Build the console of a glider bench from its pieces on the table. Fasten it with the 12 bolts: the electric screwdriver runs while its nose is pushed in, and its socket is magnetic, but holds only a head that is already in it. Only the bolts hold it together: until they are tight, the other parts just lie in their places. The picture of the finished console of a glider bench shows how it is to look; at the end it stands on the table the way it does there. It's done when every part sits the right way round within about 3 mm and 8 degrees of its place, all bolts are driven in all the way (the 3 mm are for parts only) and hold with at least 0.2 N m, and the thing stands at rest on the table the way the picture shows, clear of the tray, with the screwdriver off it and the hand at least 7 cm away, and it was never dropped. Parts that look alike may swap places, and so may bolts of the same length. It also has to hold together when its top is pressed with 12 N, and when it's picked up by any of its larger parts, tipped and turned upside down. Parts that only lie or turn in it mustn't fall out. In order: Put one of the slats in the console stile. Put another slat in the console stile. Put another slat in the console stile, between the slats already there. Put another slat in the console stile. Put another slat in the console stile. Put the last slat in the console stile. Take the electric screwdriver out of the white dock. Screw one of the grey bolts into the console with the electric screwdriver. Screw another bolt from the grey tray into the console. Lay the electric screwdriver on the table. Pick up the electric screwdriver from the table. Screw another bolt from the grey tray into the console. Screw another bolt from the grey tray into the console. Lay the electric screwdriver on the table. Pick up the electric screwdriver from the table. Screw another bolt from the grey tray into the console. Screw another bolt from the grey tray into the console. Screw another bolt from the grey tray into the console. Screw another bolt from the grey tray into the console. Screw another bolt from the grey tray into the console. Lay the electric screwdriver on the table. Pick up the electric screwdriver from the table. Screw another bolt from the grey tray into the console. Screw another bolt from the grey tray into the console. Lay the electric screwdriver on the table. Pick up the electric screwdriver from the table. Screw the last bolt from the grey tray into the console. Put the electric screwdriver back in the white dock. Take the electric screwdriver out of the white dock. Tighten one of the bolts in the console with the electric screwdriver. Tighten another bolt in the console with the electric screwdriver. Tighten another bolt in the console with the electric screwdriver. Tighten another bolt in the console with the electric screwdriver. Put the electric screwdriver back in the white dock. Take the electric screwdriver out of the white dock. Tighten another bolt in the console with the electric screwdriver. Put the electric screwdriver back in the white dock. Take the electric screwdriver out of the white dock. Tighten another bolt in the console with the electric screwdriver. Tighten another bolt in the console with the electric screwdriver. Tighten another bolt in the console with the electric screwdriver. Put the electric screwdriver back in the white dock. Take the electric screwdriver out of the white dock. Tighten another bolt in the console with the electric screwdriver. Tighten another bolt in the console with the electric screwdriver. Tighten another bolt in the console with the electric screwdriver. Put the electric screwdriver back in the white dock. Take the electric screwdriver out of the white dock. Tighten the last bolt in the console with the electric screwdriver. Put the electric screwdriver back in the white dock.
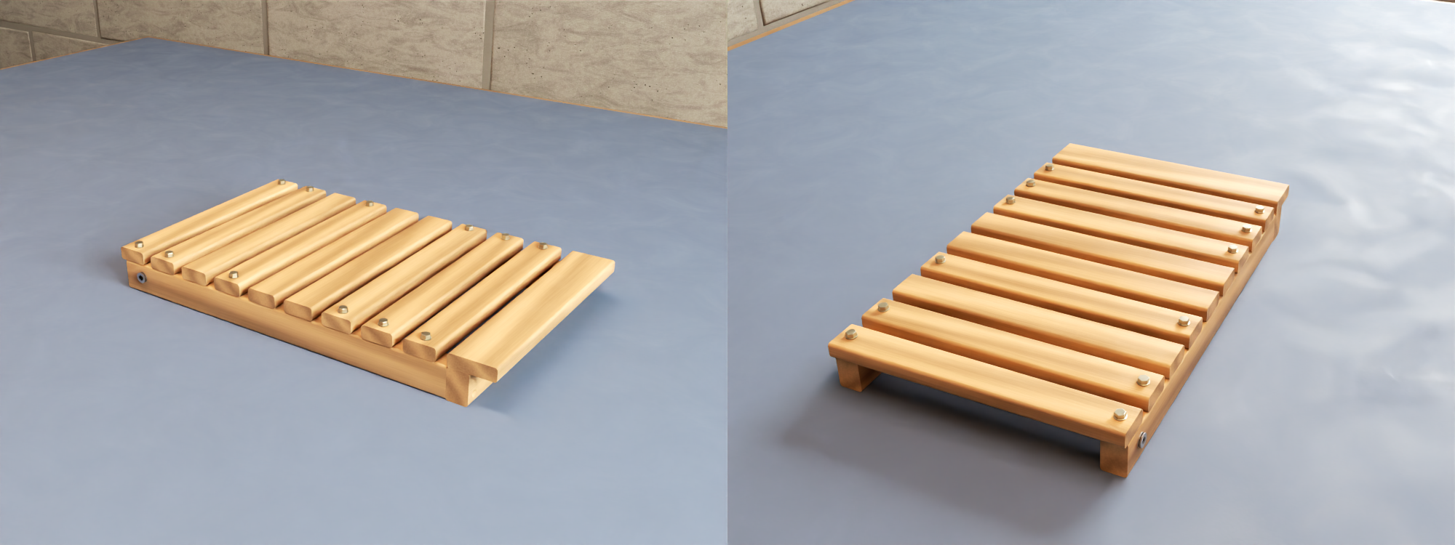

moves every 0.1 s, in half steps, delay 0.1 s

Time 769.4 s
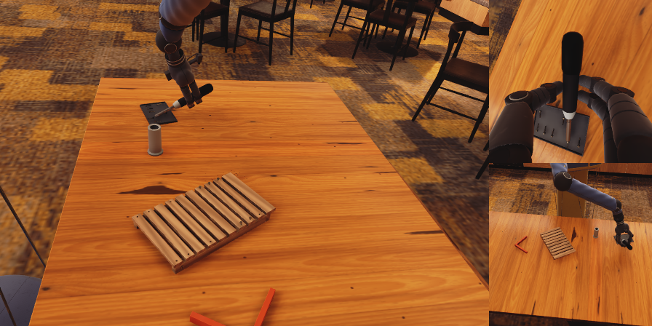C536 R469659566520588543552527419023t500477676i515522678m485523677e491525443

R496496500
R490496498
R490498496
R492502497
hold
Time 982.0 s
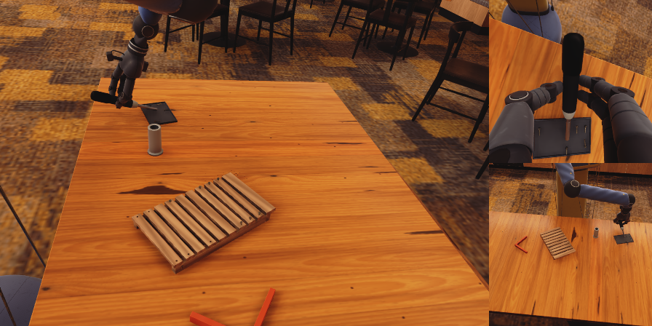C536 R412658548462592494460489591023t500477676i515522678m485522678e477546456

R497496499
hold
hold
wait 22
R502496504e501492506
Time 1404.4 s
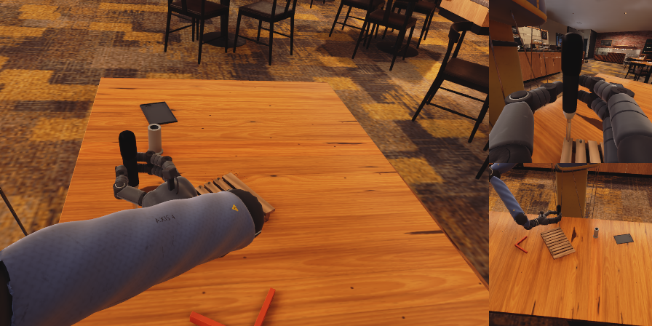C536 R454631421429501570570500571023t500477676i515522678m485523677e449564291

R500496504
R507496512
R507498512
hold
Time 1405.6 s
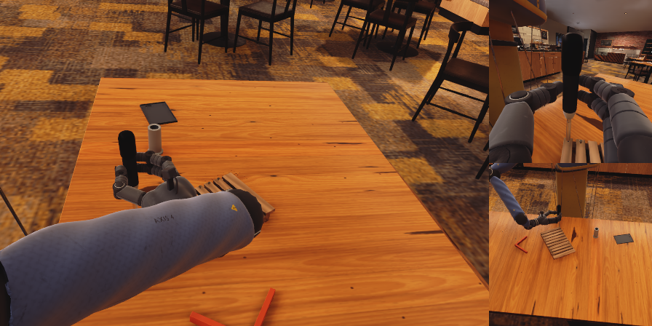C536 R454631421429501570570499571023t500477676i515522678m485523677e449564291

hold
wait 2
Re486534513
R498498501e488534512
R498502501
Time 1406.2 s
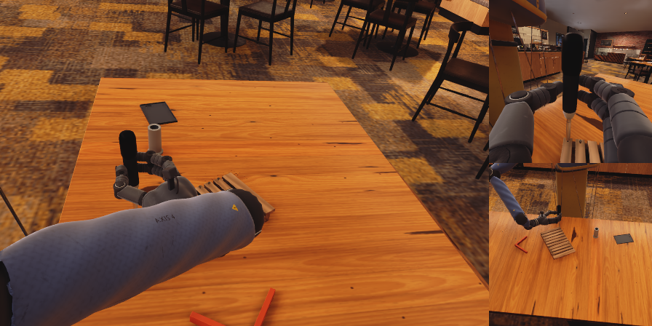C536 R454631422429501570570500571023t500477676i515522678m485523677e449564291

R496504500e508504508
R496506502e520486507
R498508501
hold
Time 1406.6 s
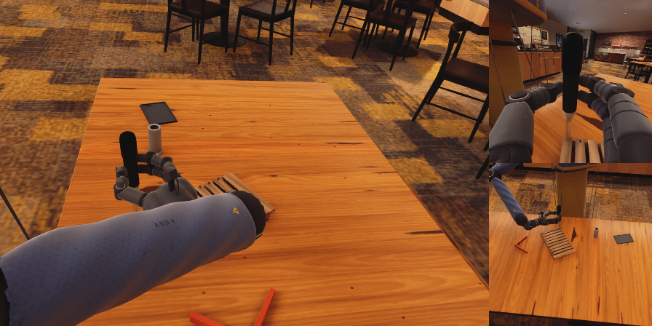C536 R454632422429501570570500571023t500477676i515522678m485523677e449567293

hold
hold
hold
hold
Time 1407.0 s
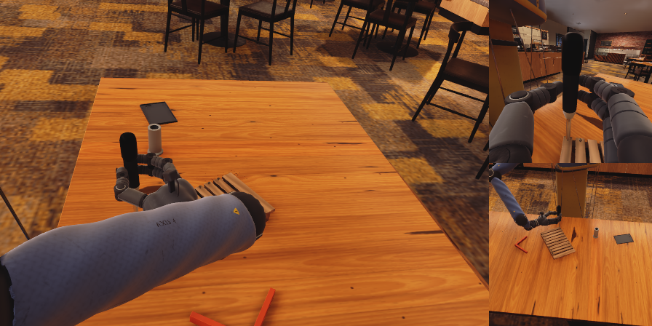C536 R454633421429501570570500571023t500477676i515522678m485523677e449567293

hold
hold
hold
hold
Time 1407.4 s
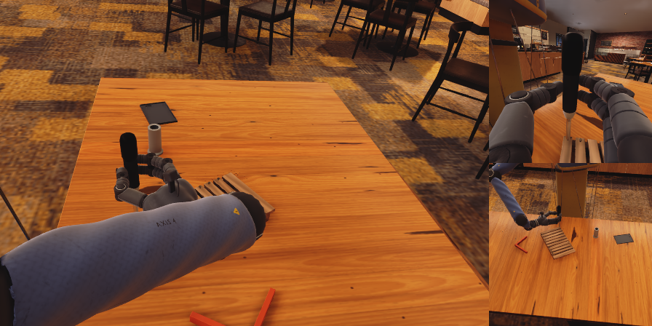C536 R454633421429501570570500571023t500477676i515522678m485523677e449567293

hold
hold
hold
hold
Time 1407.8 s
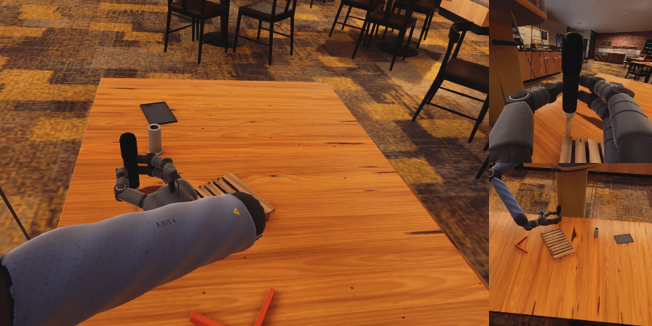C536 R454633421429501570570500571023t500477676i515522678m485523677e449567293

hold
hold
hold
hold
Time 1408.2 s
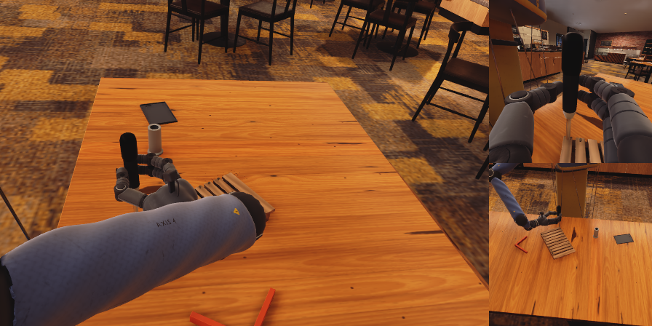C536 R454633421429501570570500571023t500477676i515522678m485523677e449567293

hold
R493498503498500496500
R489494509495500493500
R486492513490500491500
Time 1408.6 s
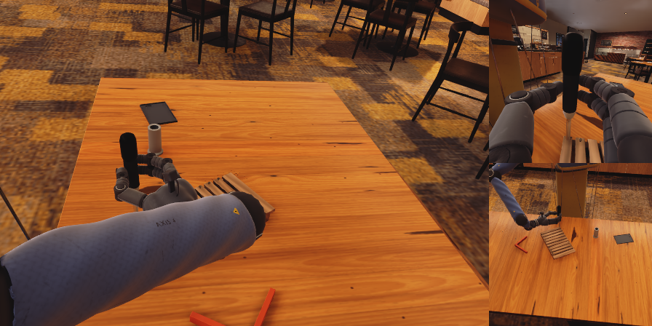C536 R454633422429502570570499571023t500477676i515522678m485523677e448566292

R484494513486500488500
R480496515487500486500
R479496518487500486500
R481496517486500487500
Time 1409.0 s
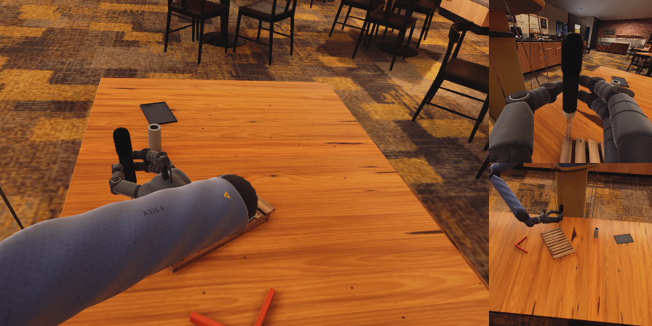C536 R451632425429513569570500571023t500477676i515522678m485523677e447564289

R481496517486502487500
R481498517487502486500
R478498516487500486500
R481498517487500486500
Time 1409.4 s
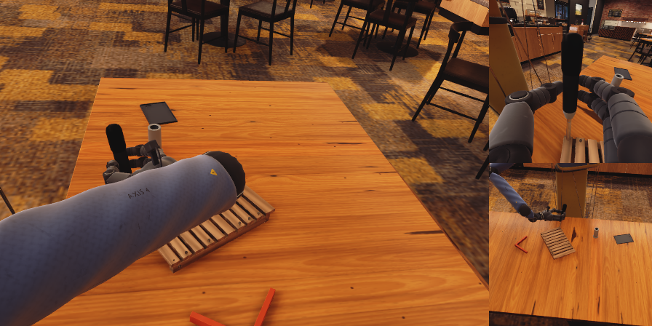C536 R447633428432528567570500571023t500477676i515522678m485523677e446561287

R481498517487500486500
R481492517486500487500
R483484516486500488500
R487486510492500491500
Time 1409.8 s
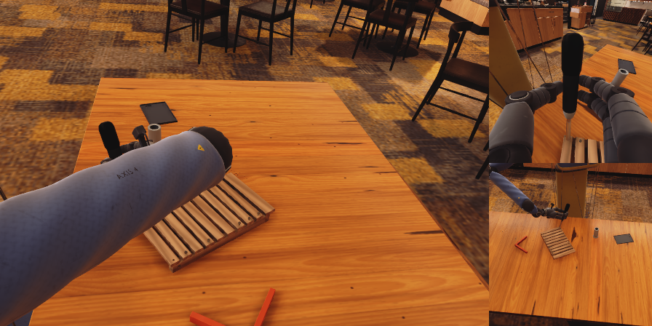C536 R444633432435542564570500571023t500477676i515522678m485523677e447560286

R493492505
hold
hold
hold
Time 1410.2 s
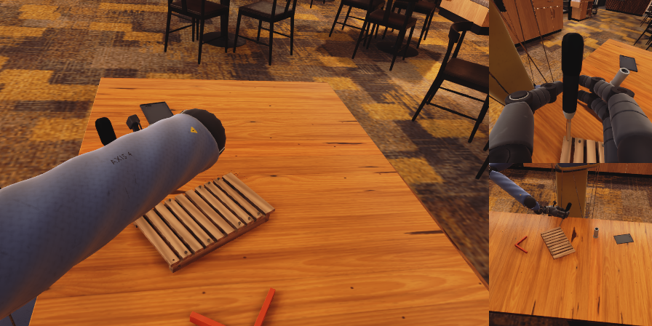C536 R442632433437547562570500571023t500477676i515522678m485523677e447559286

hold
hold
hold
hold
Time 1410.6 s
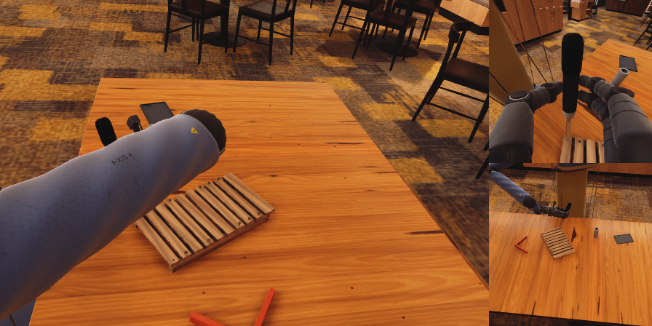C536 R442632433437547562570500571023t500477676i515522678m485523677e447559286

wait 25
R498484501
R498464501e507476491
R500444511497500497500
R504430524493500494500
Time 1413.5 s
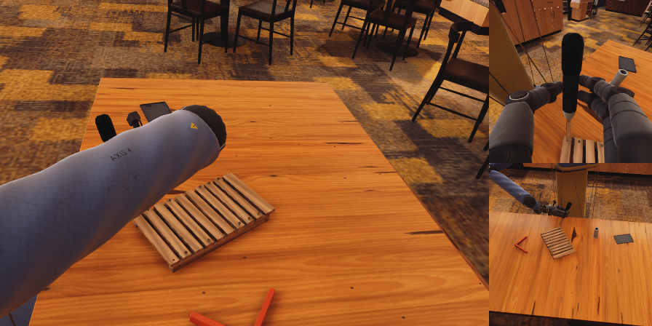C536 R442629433437547562570500571023t500477676i515522678m485523677e448557286

R508440534492500492500
R512464538492500491500
R513484540492500491500
R512496538490500491500
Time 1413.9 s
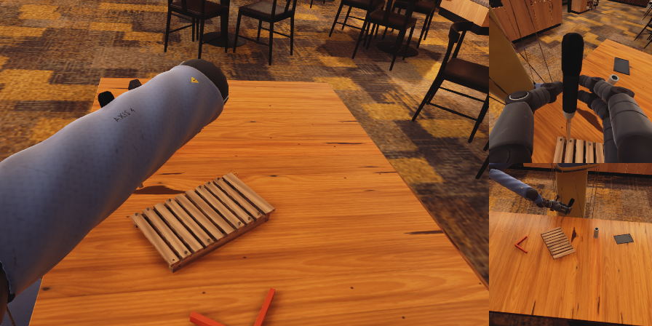C536 R445618441441555559570500571023t500477676i515522678m485523677e454558292

R510502539490500491500
R510504539491500489500
R510506539491500489500
R510506539491500489500
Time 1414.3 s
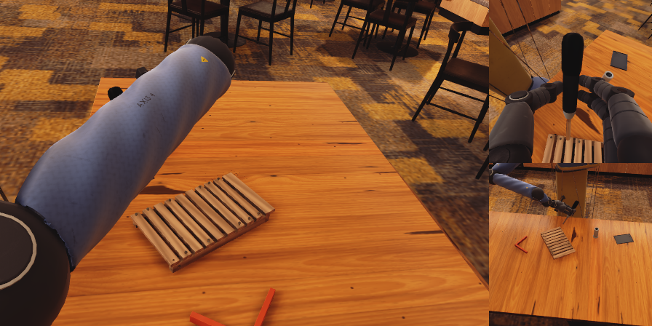C536 R448619449445563555570500571023t500477676i515522678m485523677e460564302

R509506537489500489500e530510546
R510504539490500491500e538494543
R512506538492500491500e541482541
R512506538491500489500e543478540
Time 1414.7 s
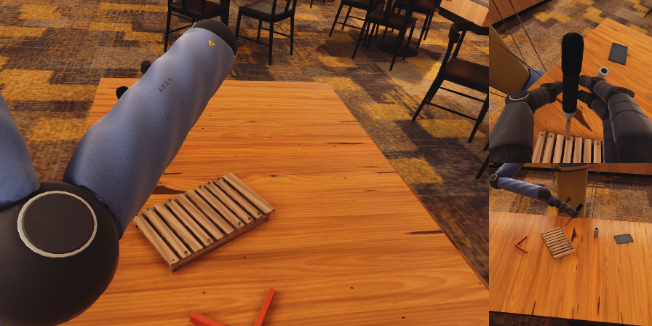C536 R451621456448570550570501571023t500477676i515522678m485523677e465566310

R511504537489502489500e542476543
R511504537489502489500e541478546
R512506538491500489500e542476547
R510506539491500489500e541474550
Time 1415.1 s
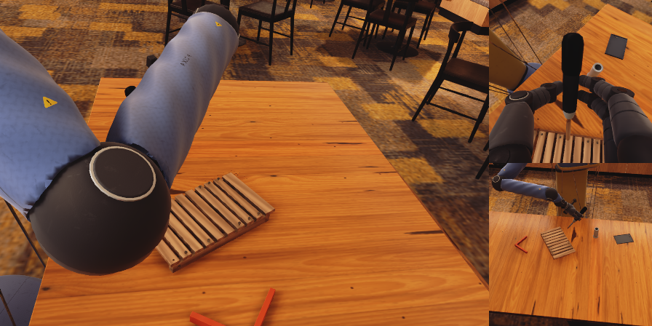C536 R454624465454577545570501571023t500477676i515522678m485523677e475561321

R510506539491500489500e535480552
R510508539491500489500e532486554
R508508540490500491500e534480555
R510506539489502489500e533480558
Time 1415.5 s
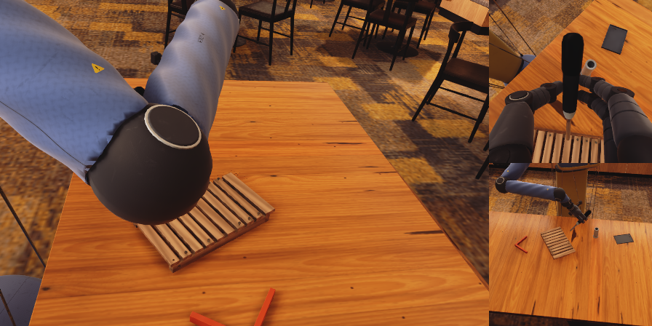C536 R457627474461584538570500571023t500477676i515522678m485523677e485556337

R512506538491500489500e529482557
R510508539491500489500e529476557
R511508537491500489500e532464560
R509508537491500489500e533460562
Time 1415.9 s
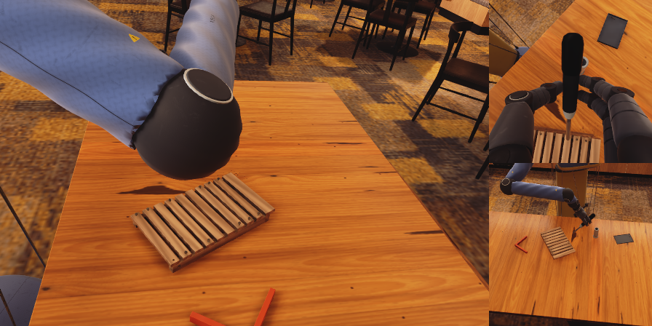C536 R460630482466588533570501571023t500477676i515522678m485523677e490553347

R512508538491500489500e527470564
R510508539490502491500e522476567
R510508539490502491500e523468569
R510508539491500489500e520468568
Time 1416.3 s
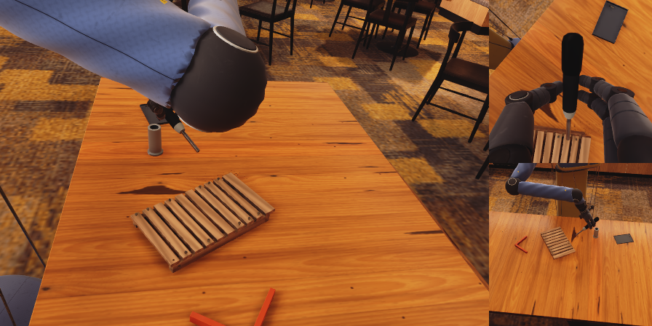C536 R464633491473593525571501570023t500477676i515522678m485523677e498544365

R510510539491500489500e516472569
R510510539491500489500e515466572
R512510538491500489500e513466573
R510508539491500489500e510470574
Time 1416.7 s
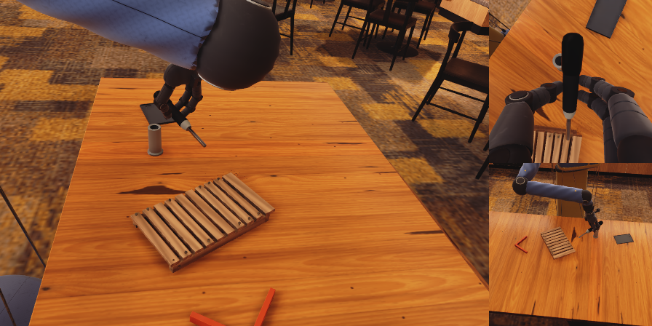C536 R467637499481596518571501571023t500477676i515522678m485523677e501537381

R508510540491500489500e509464577
R510510539491500489500e504466576
R509512537491500489500
R509516537492502491500m500484495
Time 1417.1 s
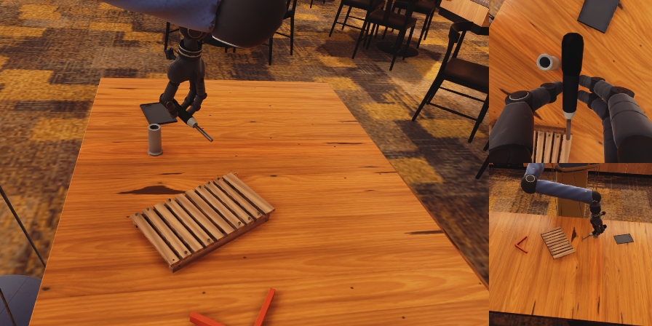C536 R470640508488599511571500571023t500477676i515522678m485523677e502531398

R509530537492502491500e489504572
R509548535492500491500e488492579
R507568532492500491500e485498576
R506584525494500492500
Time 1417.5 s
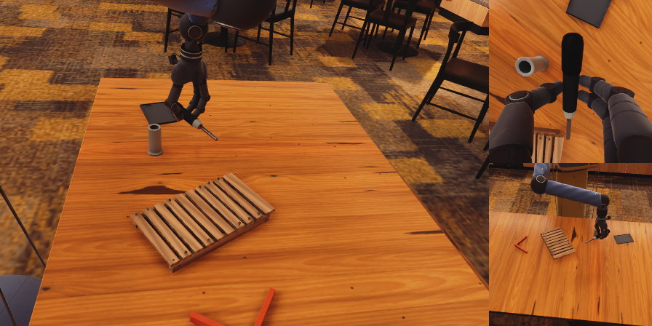C536 R472648515494600505571501570023t500477676i515522678m485523678e500531410

R503582516498500494500e479542542
R499564509498500496500
R499544503
R496530502501500497500m500483494
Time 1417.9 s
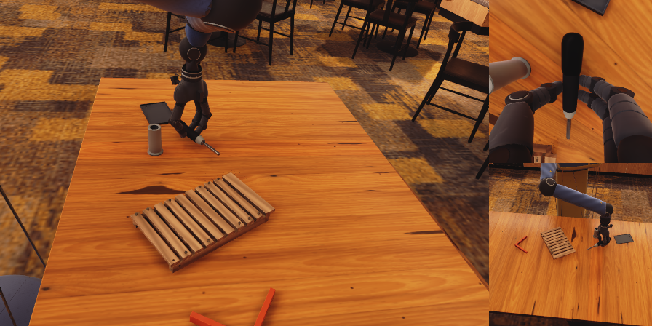C536 R474667519497600501571501570023t500477676i515522678m485523678e495539421

R498518501t500512496i500490497m500491497
Rt500501500i500499500m500499500
Rt500499500i500502500m500502500
Rt500498500i500503500m500503500
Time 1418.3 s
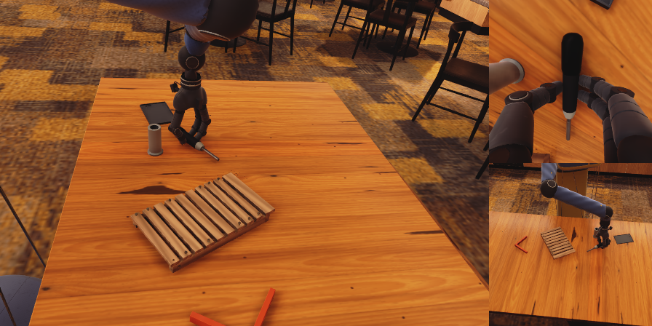C536 R474670519498600501571500570025t500475677i515523678m485523678e495540421

Rt500497500i500504500m500504500
Rt500496499i500505500m500505500
Rt500496499m500503500
R497498499t500497500i500502500
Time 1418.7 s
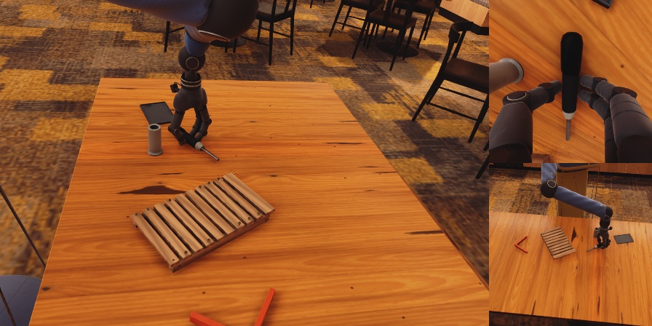C536 R474671519498600501571500570032t500472677i515526678m485527678e495541421

Rt500499500
hold
Rt500495500i500505500m500505500
R498496501
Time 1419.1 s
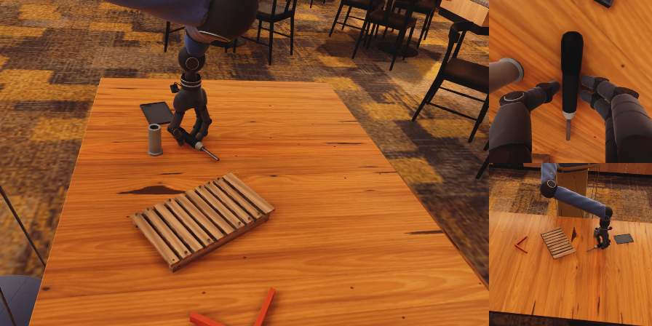C536 R474671519498600501571500570038t500469676i515529678m485529678e495541421

Rt500496500
hold
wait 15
R497500499500498500500
R499504498503496501500
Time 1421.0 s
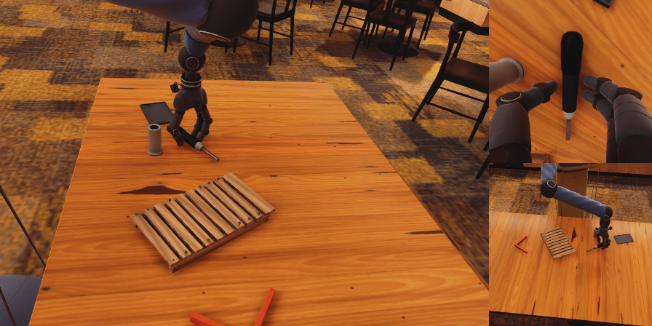C536 R474671519498600501571500570046t500465676i515533678m485533678e495541421

R499504498
R497502499500498500500
hold
Rm500501501
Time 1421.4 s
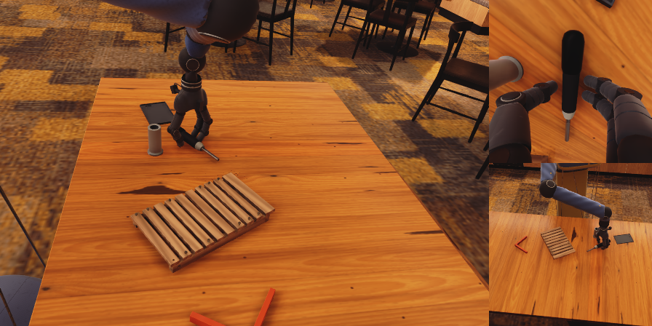C536 R474671518498600502570500572045t500465676i515533678m485533678e495541420

hold
R497502499
Rt500504501i500495500m500496501
R497500499
Rt500505500i500495500
Rt500506500i500495500m500494500
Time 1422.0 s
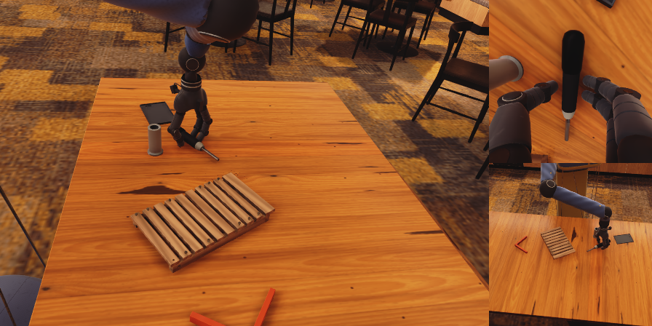C536 R474671518498600502570499572042t500467677i515530678m485532678e495541420

R496500500t500506500i500495500
Rt500506500i500495500m500494500
Rt500506500i500495500m500494500
Rt500501500i500495500m500493500
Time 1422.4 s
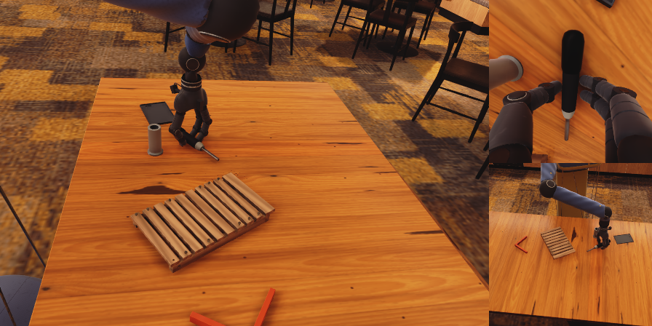C536 R474671518498600502570499572030t500474677i515524678m485529679e495541420

R496500500i500499500m500493499
Rt500500499m500493499
Rm500493499
Rt500505499i500495499m500497499
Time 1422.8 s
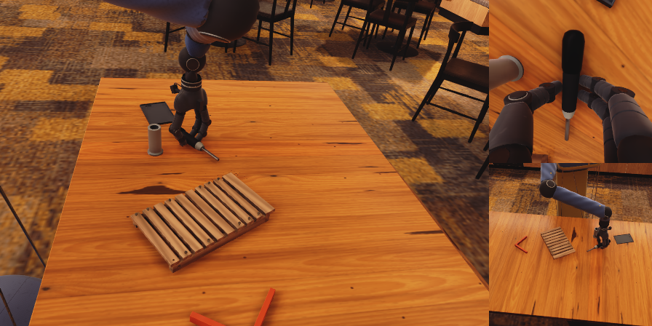C536 R474671518498600502570500572026t500475677i515523678m485523678e495541420

Rt500515496i500489497m500491497
Rt500523491i500483494m500484494
Rt500524490i500481493m500482493
Ri500480492m500481493
R496496502
hold
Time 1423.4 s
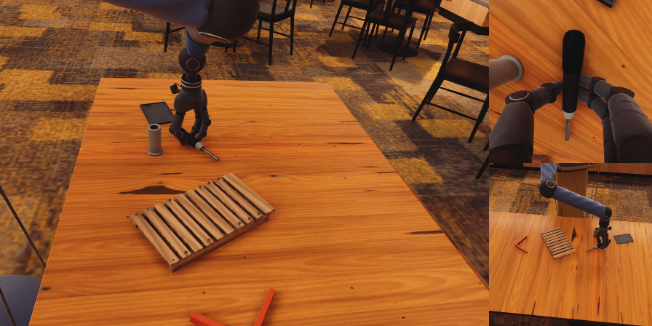C536 R474671518498600502570500572023t500477676i515523678m485523678e495541420

hold
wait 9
R497494499
R497492499
R498486501
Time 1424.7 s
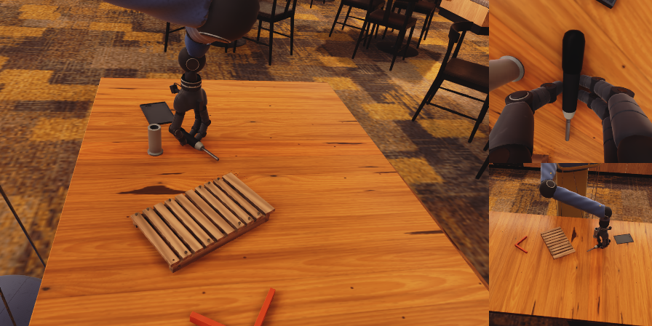C536 R474671518498600502570500572023t500477676i515522678m485523678e495541420

R498478501
R498468501e507482501
R498464501
R498464501
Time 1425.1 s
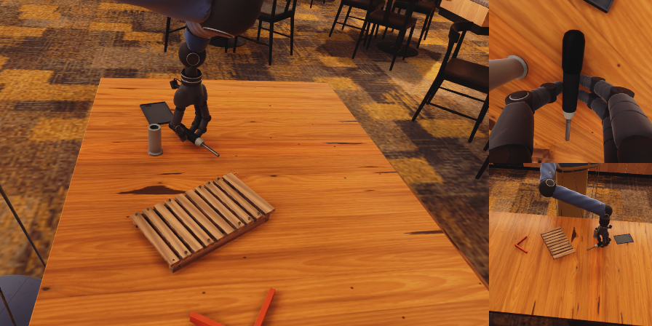C536 R474665518498600502570500572023t500477676i515522678m485523678e497537419

R498466501
R498472501
R497480499
R497488499
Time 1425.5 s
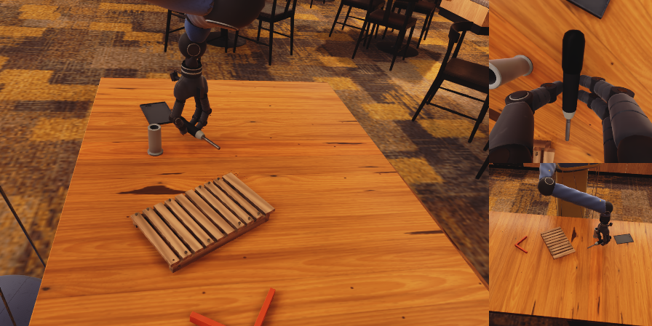C536 R474660518498600502570500572023t500477676i515522678m485523678e497535419

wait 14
Rm500481493
hold
hold
hold
hold
Ri500480492
hold
R496480502
R496458502e506476498
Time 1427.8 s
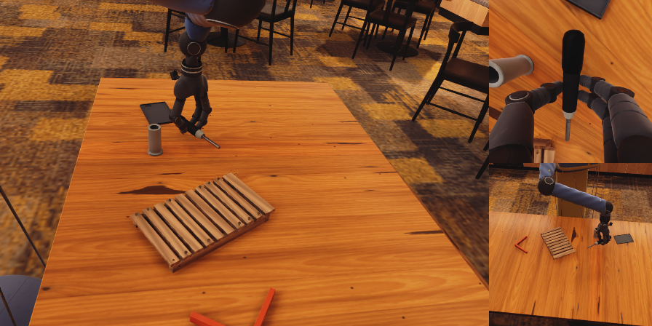C536 R474660518498600502570500572023t500477676i515522678m485523678e498534418

R483434507502494504500
R465416515502486506500
R438426524503476507500e503468518
R417450535505468511500
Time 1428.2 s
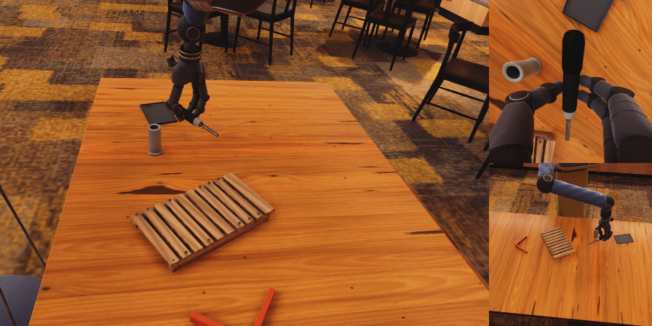C536 R471647520496600503566500575023t500477676i515522678m485523678e499528418

R409470541506464515500
R411476542508464514500e490502533
R412480538510466513500
R413480535510466513500t500522491
